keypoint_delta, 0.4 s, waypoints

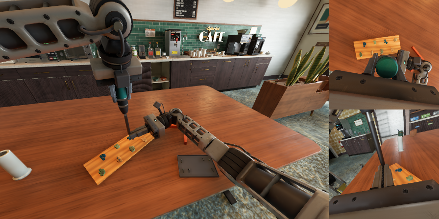R -129 317 339, -86 9 -50, -50 0 86, 3. L -138 151 337, -21 91 36, 86 0 51, 32. Base. Head -10 31. Camera 437, 0 51 86, 100 0 0

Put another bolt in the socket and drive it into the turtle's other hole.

R500504500502500495496500506 L500503500492501494508501504 B500500500
